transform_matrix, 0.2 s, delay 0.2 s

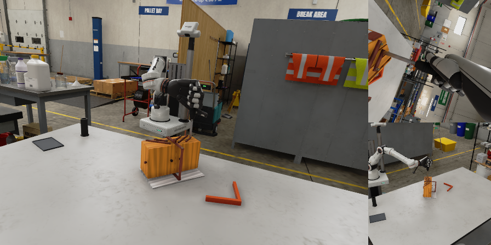R 584 649 304, 46 84 -28, -86 50 9, 0, tips 92 136 113, 31 50 89, 8 54 78, -17 56 79, -41 61 67. Base. Camera 1332 1049 503, -81 -51 -30, -56 82 10
matrix: -0.218 -0.862 0.458 0.584 -0.199 0.499 0.844 0.649 -0.955 0.092 -0.280 0.304; gripper: 0.000; thumb: 0.092 0.136 0.113; index: 0.031 0.050 0.089; middle: 0.008 0.054 0.078; ring: -0.017 0.056 0.079; little: -0.041 0.061 0.067
base: 0.000 0.000 0.000

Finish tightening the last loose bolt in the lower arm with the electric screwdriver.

matrix: -0.218 -0.861 0.459 0.584 -0.196 0.500 0.844 0.649 -0.956 0.094 -0.278 0.304; thumb: 0.092 0.136 0.114; index: 0.032 0.051 0.087; middle: 0.008 0.056 0.078; ring: -0.017 0.058 0.076; little: -0.041 0.061 0.068
